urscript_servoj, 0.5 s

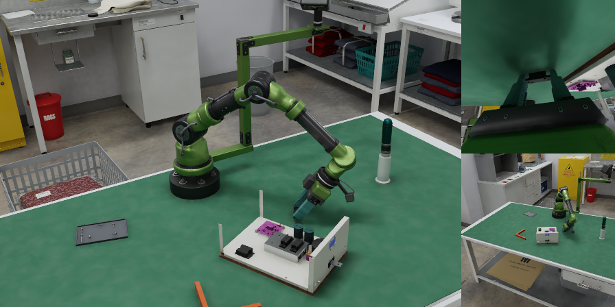R joints -30 50 10 84 -47 98 142, 327 197 23, -33 -47 -82, 82 -57 0, 47. Camera 1417 -569 905, -79 40 -46, 47 88 -4
servoj([-0.5256, 0.8745, 0.1789, 1.4650, -0.8204, 1.7061, 2.4782])
rq_move(127)

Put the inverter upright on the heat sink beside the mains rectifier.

servoj([-0.4299, 0.7574, 0.2476, 1.6003, -0.7313, 1.5030, 2.4072])
rq_move(133)
